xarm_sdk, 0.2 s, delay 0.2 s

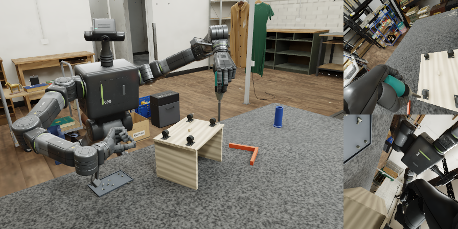R 516 -105 166, 15 99 -7, -99 16 4, 1, tips 18 35 106, 18 59 108, 6 43 74, -10 40 66, -21 39 60. L 620 224 322, -1 -1 -100, -87 50 0, 29, tips 15 -23 124, 23 -67 125, 6 -67 125, -10 -43 56, -22 -42 51. Base. Camera 1336 -492 600, -77 53 -35, 57 82 -4
right.set_servo_cartesian([516.4, -104.8, 165.9, 149.0, 85.5, -129.9])
right.set_gripper_position(12)
right.move_thumb(17.7, 34.8, 106.1)
right.move_index(18.3, 59.1, 107.9)
right.move_middle(6.1, 43.2, 74.1)
right.move_ring(-9.6, 40.3, 65.5)
right.move_little(-21.4, 39.3, 59.7)
left.set_servo_cartesian([619.9, 223.8, 321.9, 179.8, -0.5, -119.8])
left.set_gripper_position(255)
left.move_thumb(15.4, -22.7, 124.3)
left.move_index(23.1, -66.6, 125.4)
left.move_middle(6.1, -66.5, 124.8)
left.move_ring(-10.0, -42.5, 56.0)
left.move_little(-21.6, -41.5, 51.1)
base.move(0.0, 0.0, 0.0)

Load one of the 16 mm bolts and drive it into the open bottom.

right.set_servo_cartesian([516.4, -104.8, 165.9, 148.4, 85.5, -130.4])
right.set_gripper_position(11)
right.move_thumb(17.8, 34.9, 106.1)
right.move_index(18.3, 59.6, 108.1)
right.move_middle(6.1, 43.2, 74.2)
right.move_ring(-9.6, 40.3, 65.6)
right.move_little(-21.5, 39.6, 59.3)
left.set_servo_cartesian([619.4, 224.1, 314.7, 179.8, -0.5, -119.8])
left.set_gripper_position(126)
left.move_thumb(17.6, -49.8, 116.3)
left.move_index(21.4, -52.0, 120.4)
left.move_middle(6.2, -55.0, 120.7)
left.move_ring(-10.1, -42.0, 56.2)
left.move_little(-21.0, -40.8, 51.4)
base.move(0.0, -0.1, 0.0)
